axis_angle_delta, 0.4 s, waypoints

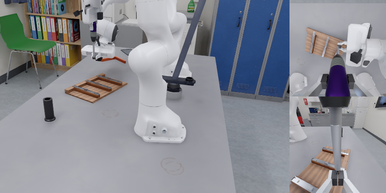R 479 -87 146, 0 97 -22, 100 0 -1, 2. L 476 -75 323, 0 0 -100, 0 -100 0, 35. Camera -71 1325 632, 15 -89 -44, -98 -19 5

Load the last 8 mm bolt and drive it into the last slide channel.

right position: 0.1 0.2 0.0; rotation: 1.00 -0.02 0.00 7.5; gripper: 0.0
left position: -0.1 -0.1 -0.7; rotation: 0.77 0.64 0.03 0.7; gripper: 0.0
